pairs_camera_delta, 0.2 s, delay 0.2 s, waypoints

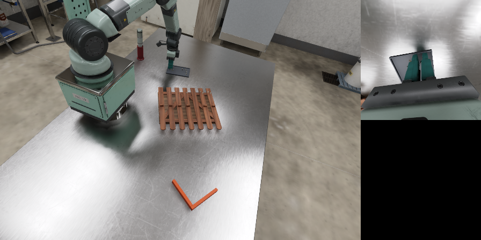R -64 -354 1302, -12 65 75, 12 -74 66, 10. Camera 773, 12 -65 -75

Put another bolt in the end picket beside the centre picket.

position x=+0 y=+0 z=+0 rotation rx=+0.1 ry=-0.8 rz=-0.2 grip=-10
